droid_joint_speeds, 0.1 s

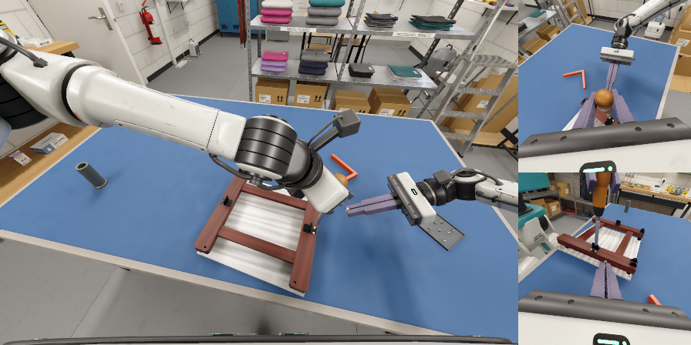R joints 69 71 -101 82 -22 66 -114, 414 -264 96, 0 88 -47, 100 0 0, 2. L joints 102 11 -101 115 -119 45 -125, 387 -176 239, 29 -65 -70, -91 -41 0, 35. Torso joints 359. Base. Camera 148 0 565, 66 0 -75, -1 -100 0

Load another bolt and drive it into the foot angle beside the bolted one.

[0.03, -0.19, 0.01, -0.28, -0.05, 0.28, -0.06, 1.00, 0.15, -0.12, 0.03, -0.20, 0.40, -0.04, -0.31, 1.00, 0.000, 0.000, 0.000, 0.00]
